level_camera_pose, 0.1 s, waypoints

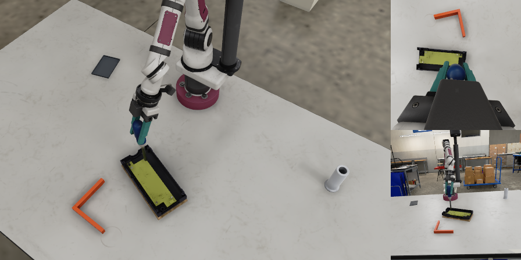R -174 885 585, -29 93 -22, -58 1 81, 35. Camera 1086, 0 83 56, 100 0 0
R456721396471593478442501581035

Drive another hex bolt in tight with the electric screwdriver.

R452723401477593473442509581000
